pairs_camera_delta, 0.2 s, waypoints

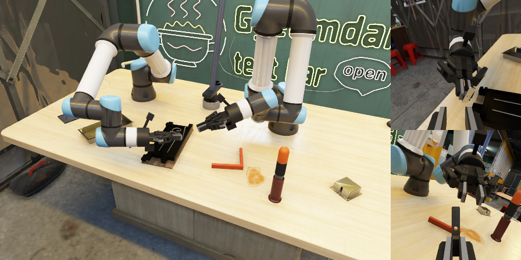R -79 28 1170, 98 0 18, 18 21 -96, 7. L 31 -15 1152, -92 39 1, -15 -39 91, 21. Camera 811, 0 -84 -54

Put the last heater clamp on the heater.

R: position x=-8 y=+0 z=+9 rotation rx=-14.0 ry=-6.8 rz=+5.1 grip=-7 | L: position x=+11 y=+7 z=-12 rotation rx=+9.0 ry=+1.1 rz=-8.2
